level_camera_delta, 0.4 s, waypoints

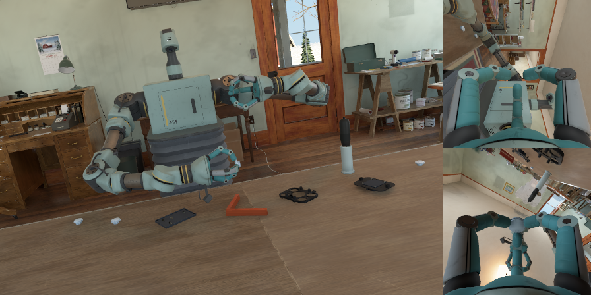R 0 337 1091, 99 0 14, -14 -1 99, 25, tips 0 -21 132, 18 10 131, -18 10 131. L 7 126 1222, -99 0 -13, 6 -86 -50, 23, tips 0 19 132, 17 -10 133, -17 -9 132. Base. Camera 1247, -4 24 97, 99 15 0

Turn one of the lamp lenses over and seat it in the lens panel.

R505501501500500501485t500503499i496497497m503498498 L506501501500500501501t500500500m500500500 B498478500
